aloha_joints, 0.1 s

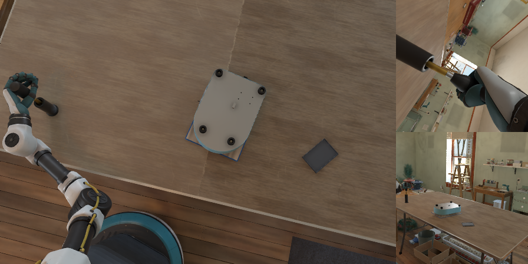R joints 12 22 64 -70 -42 15, 510 -559 206, 0 -99 -17, 100 0 0, 0, tips 16 43 122, 21 50 125, 5 44 122, -13 47 121, -27 62 109. Torso joints 444. Base. Camera -143 -484 1259, 9 -17 -98, -88 -48 0
[0.217, 0.385, 1.122, -1.213, -0.739, 0.260, 0.00, 0.016, 0.043, 0.122, 0.021, 0.050, 0.125, 0.005, 0.044, 0.122, -0.013, 0.047, 0.121, -0.027, 0.062, 0.109, 0.444, 0.000, 0.000, 0.000]

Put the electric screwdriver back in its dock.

[0.231, 0.374, 1.002, -1.333, -0.705, 0.412, 0.00, 0.021, 0.061, 0.115, 0.018, 0.027, 0.112, 0.004, 0.042, 0.121, -0.013, 0.047, 0.121, -0.026, 0.062, 0.109, 0.444, 0.000, 0.000, 0.000]
